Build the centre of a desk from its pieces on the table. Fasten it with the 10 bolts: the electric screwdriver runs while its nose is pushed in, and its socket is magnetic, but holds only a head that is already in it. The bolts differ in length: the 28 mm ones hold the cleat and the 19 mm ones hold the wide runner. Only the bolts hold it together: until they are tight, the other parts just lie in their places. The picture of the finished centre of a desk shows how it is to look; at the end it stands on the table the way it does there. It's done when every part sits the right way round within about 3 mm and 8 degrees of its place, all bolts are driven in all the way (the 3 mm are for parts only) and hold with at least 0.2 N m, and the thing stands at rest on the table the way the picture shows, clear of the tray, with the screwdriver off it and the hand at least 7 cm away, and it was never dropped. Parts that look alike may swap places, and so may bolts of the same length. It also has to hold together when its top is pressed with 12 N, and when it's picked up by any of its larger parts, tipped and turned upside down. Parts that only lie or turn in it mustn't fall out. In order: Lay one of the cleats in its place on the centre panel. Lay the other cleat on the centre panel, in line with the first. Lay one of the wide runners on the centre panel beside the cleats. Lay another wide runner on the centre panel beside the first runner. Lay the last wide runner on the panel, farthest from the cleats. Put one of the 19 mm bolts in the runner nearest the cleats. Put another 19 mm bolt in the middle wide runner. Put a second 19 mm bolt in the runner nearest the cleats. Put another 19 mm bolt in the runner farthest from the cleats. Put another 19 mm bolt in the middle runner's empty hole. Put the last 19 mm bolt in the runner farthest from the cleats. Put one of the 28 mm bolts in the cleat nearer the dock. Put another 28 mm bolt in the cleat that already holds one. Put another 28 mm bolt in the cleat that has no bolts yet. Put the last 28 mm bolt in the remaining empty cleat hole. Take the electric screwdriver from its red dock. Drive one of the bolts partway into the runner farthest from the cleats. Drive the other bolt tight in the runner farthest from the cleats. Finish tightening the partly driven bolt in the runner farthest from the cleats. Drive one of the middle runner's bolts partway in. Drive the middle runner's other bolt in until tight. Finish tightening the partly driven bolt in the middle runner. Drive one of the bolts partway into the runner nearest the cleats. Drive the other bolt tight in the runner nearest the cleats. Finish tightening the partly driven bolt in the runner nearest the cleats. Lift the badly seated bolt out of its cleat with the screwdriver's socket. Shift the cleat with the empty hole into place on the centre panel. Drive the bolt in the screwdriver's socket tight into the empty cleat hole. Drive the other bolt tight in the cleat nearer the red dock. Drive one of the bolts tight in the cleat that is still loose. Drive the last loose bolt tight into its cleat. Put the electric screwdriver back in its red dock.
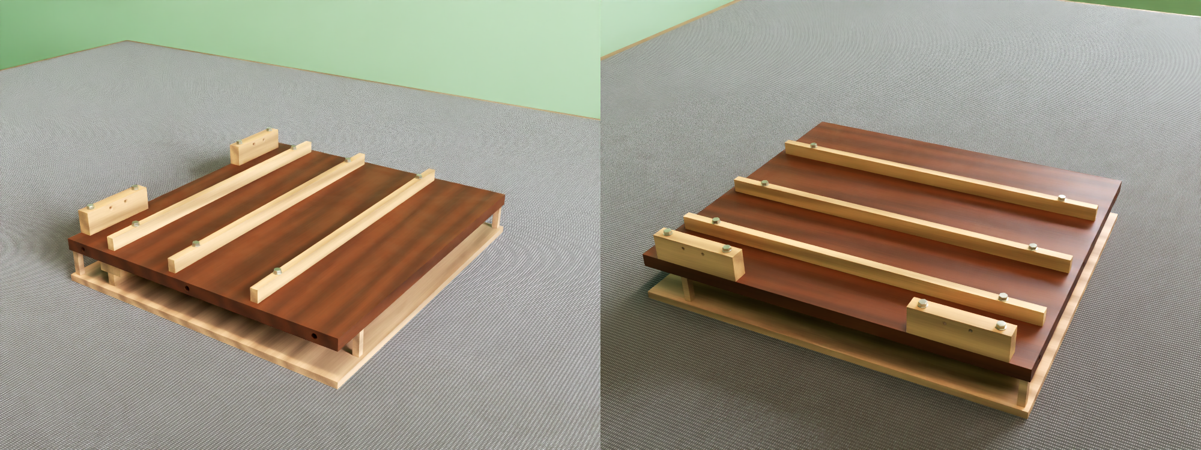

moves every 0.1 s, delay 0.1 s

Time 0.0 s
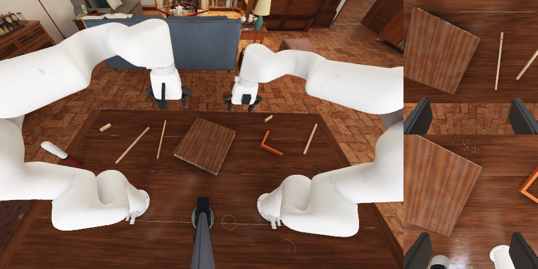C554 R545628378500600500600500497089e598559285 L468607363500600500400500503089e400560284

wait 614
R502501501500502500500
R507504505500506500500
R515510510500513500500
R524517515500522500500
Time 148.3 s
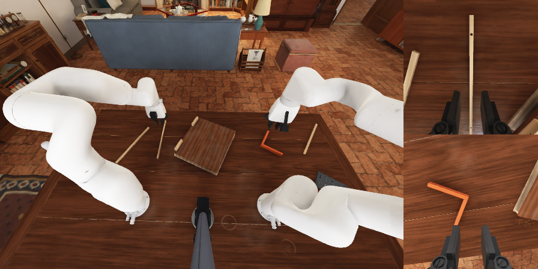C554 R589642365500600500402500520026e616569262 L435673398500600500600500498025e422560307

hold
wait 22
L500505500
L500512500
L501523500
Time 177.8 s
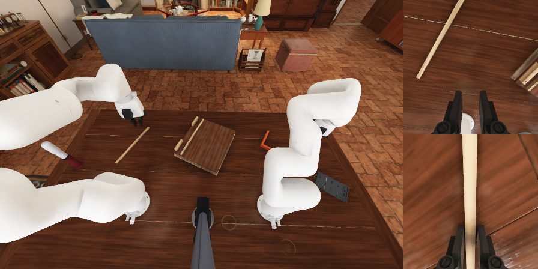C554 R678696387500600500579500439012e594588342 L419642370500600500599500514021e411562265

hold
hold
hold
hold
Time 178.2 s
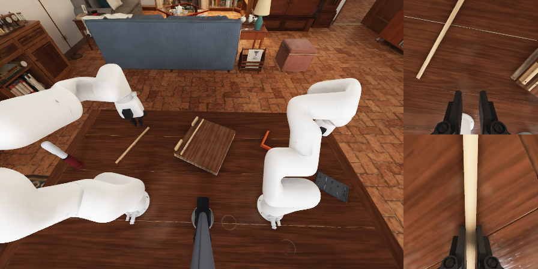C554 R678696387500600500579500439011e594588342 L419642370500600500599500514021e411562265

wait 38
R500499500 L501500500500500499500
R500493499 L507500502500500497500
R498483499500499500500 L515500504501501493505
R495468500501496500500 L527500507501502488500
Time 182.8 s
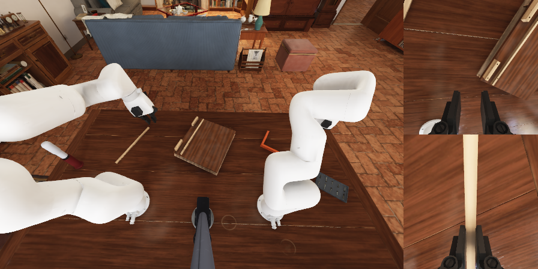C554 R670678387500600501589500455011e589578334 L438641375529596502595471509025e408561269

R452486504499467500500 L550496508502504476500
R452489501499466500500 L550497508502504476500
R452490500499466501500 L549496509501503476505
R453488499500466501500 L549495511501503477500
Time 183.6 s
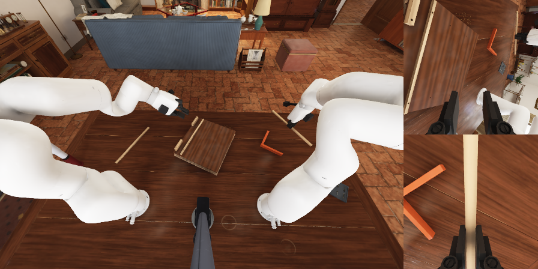C554 R628667388500600501585499552011e584561303 L480637383579561498561421499030e410558287

R451491499499466500500 L526499502500500494500
R450490496500466501500 L520499501
R449489494500466501500 L511500500
R451489493500467500500 L505499500
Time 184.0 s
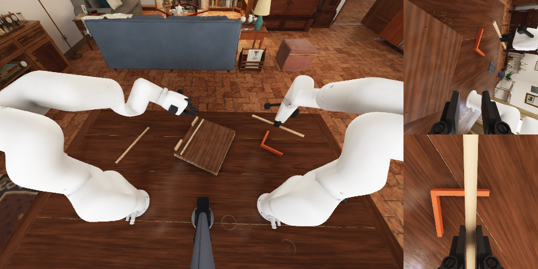C554 R606663386500600501548499588011e590559291 L490636383583555497555416499027e414558292

R451489493499466500500
R452490493499466500500e511501490 L500500500
R455490492500466501500
R454489490501466501500
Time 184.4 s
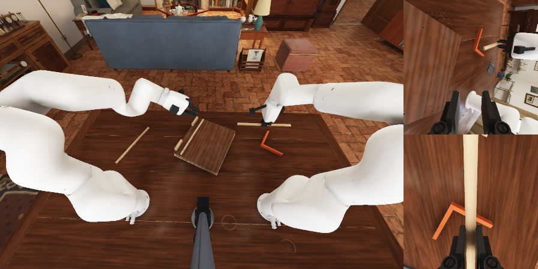C554 R585658383500600501498499600011e595559284 L491636383584555498555416499027e414558292

R451488489502466502500
R453488490504467503500
R455488491506468505500
R456488492508468508500e522506493
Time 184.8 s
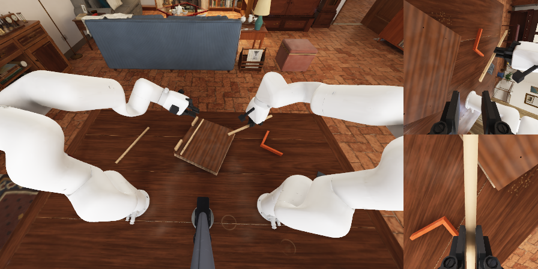C554 R564653379496600505449494586011e600560281 L491636383584555498555416499027e414558292

R458490492509469510500
R459489492509470513500
R457489490509469515500
R458489490507471516500e527511509
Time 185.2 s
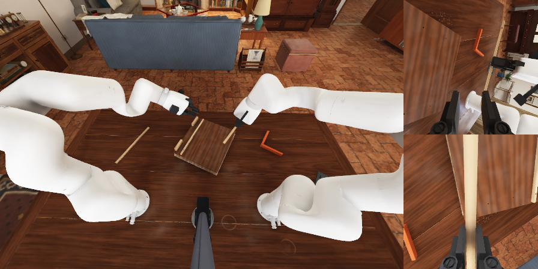C554 R546648375477597511418474551011e610563278 L491636383584555498555416499027e414558292

R458490490506473516500
R459492491505476515500
R460495492504480513500e512507525
R461497496502486510500
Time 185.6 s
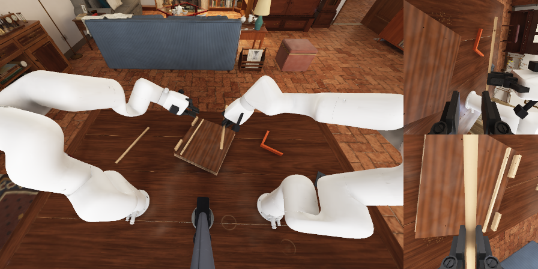C554 R528644371453588505413453514011e619567284 L491636383584555498555416499027e414558292

R463498499501491506500
R467499500501496503500
R473500501501499502500
R481500502
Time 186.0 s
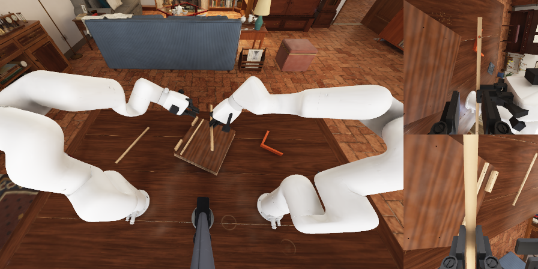C554 R512644370446584500416446502011e615566295 L491636383584555498555416499027e414558292

R487499502
R494499501
hold
hold
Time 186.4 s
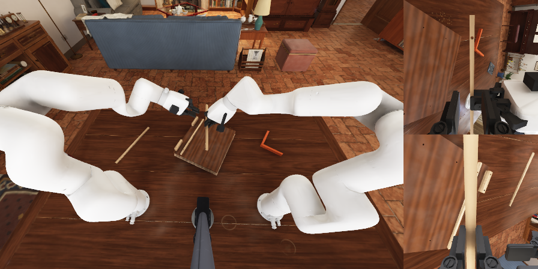C554 R507644370445584501416445502011e611564297 L491636383584555498555416499027e414558292

R500500500
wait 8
L503502500
L507504500
L513508499
L516510499
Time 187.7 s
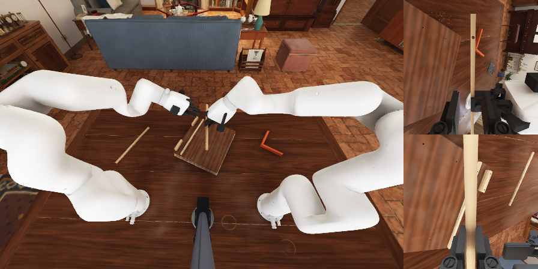C554 R507643370445584501416445502011e611564297 L493637383584555497555416499027e415558293

L519512498
L518510500
L515509500
L512507500
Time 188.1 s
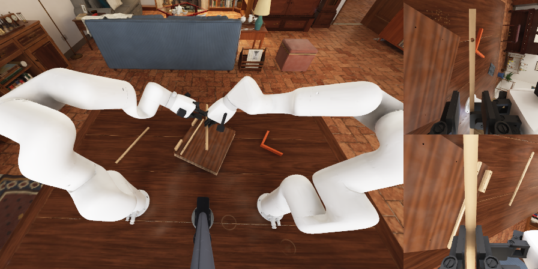C554 R507643370445584501416445502011e611564297 L500642383584555497555416499027e419558296

L508505500
L504503501
L502502501
L501501499
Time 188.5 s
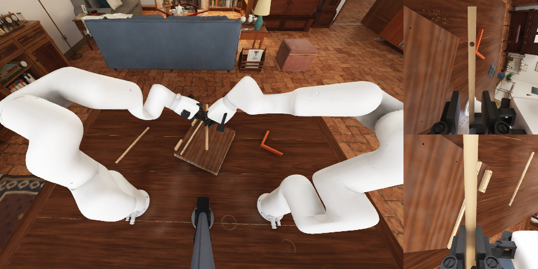C554 R507643370445584501416445502011e611564297 L504644383584555498555416499027e422559298

hold
L500500500500500500473
L500500500
hold
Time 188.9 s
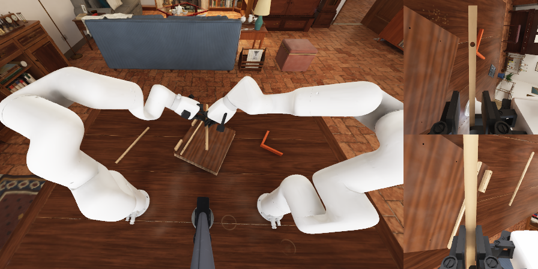C554 R507643370445584501416445502011e611564297 L504644383584555498555416499027e422559298

hold
hold
hold
hold
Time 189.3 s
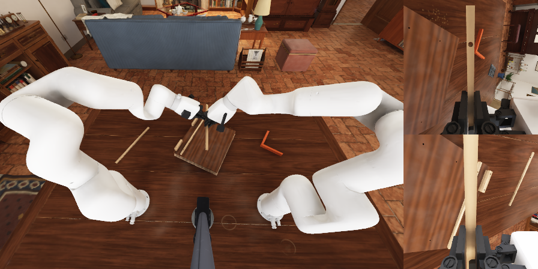C554 R507644370445584501416445502011e611564297 L504644383584555498555416499006e422559298

hold
hold
hold
hold
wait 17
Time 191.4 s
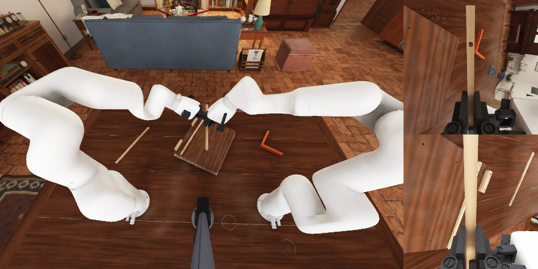C554 R507644370445584501416445502011e611564297 L504644383584555498555416499006e422559298

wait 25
R500499500500500500519
hold
hold
hold
hold
hold
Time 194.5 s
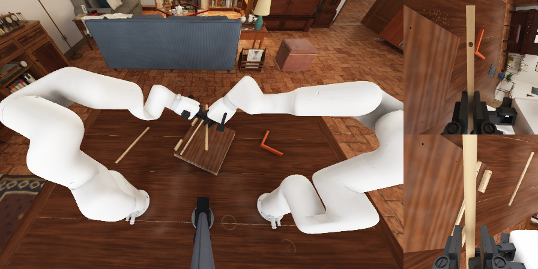C554 R507643370445584501416445502027e611564297 L504644383584555498555416499006e422559298

R501500500
R504496500
R507490500e510504496
R509487500
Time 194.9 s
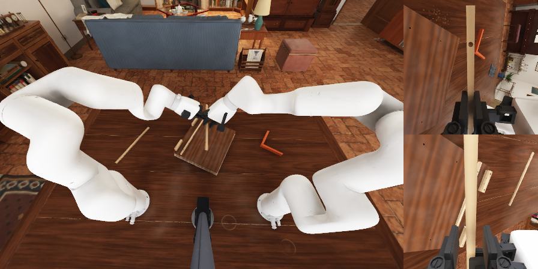C554 R508643370445584501416445502030e612565297 L504644383584555498555416499006e422559298

R508487500 L500501500
R507490499 L500504501501501503500
R508490499500500499500 L501509501501503508500
R516488498500501498500 L503514501502507516500
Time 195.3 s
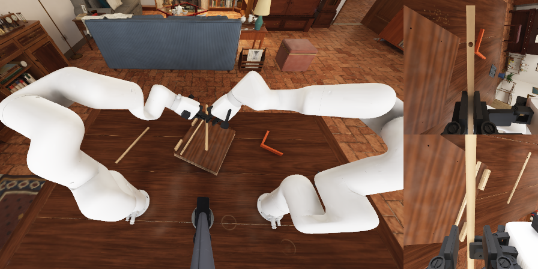C554 R511637370445584501417445502030e616566294 L504645383583556498556417498006e422559299

R525484498500501497500 L503519502503510523500
R537488499499502494500e516508482 L504522503504512527500
R544495498499502492500 L503523505505512528500
R550502498499503490500 L504523504506512528500
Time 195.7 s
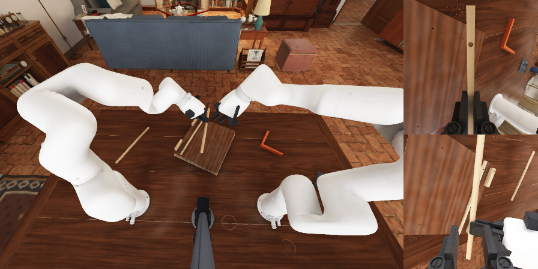C554 R522632369449586502414449504030e622569288 L505653384561578490577438486006e428560303

R550507496498503488500 L503524505508512528500
R551510496498503487500e504504480 L503526504509512527500
R553510497498503487500 L503528503509511525500
R552511496498503487500 L502527503508508520500e528511504
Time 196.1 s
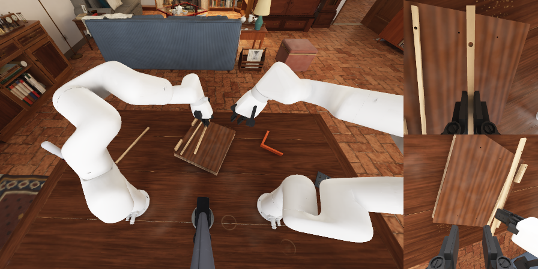C554 R544634368463593504407463509030e625571277 L507663386523597492591476466006e439564308

R553512497498504486500 L501526503506506514500
R553512497498504486500e497501486 L501520501503504508500
R553511497497503487500 L499512501
R551510498497503488500 L500504501
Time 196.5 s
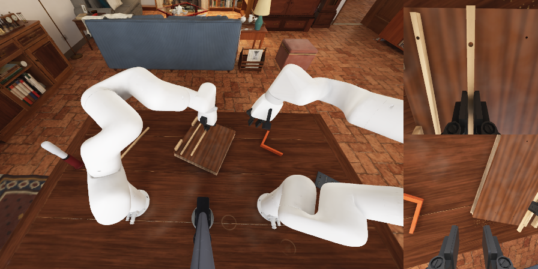C554 R566639367482598503403481515030e625572270 L507674387500600499590499456006e449568310

R547509498498503488500e494498492 L499502500500500500500
R535506499499503491500
R523504499499502494500
R511502500
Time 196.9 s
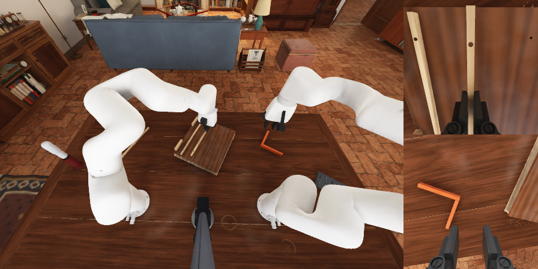C554 R585642366496600501402496520030e624572265 L507675387500600499590500456006e450568311

hold
R501500500
hold
hold
hold
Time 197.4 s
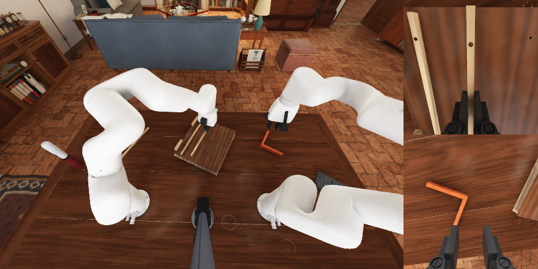C554 R588643366499600500402499520030e623572265 L507675387500600499590500456006e449568311

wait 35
L500502500
L500504500
L500509499
L500514500501500500500
L500517500
